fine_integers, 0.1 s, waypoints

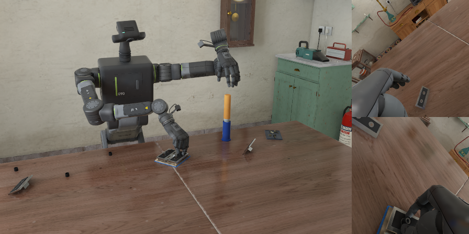R 582 144 34, 1 1 -100, 85 52 1, 4, tips 15 33 124, 16 59 125, 7 45 63, -10 43 56, -22 41 51. L 485 395 312, 0 -1 -100, -100 -3 0, 96, tips 15 12 123, 21 -106 124, 4 -106 125, -13 -107 122, -28 -104 102. Base. Camera 1865 -276 671, -90 28 -33, 30 95 -2
58239,14355,3448,15304,27412,132,389,1518,3284,12422,1603,5859,12540,672,4486,6282,-994,4286,5602,-2175,4146,5106,48471,39497,31206,22523,-21847,72,9600,1506,1198,12309,2111,-10566,12424,402,-10620,12530,-1255,-10690,12154,-2815,-10437,10222,0,0,0

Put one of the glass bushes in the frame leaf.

58242,14354,3417,15296,27370,184,593,1513,3090,12428,1614,5956,12541,669,4486,6270,-1005,4310,5577,-2139,4146,5108,48492,39518,31180,22524,-21849,71,9600,1505,1198,12309,2111,-10566,12424,402,-10619,12530,-1256,-10690,12154,-2816,-10436,10223,4,46,-5
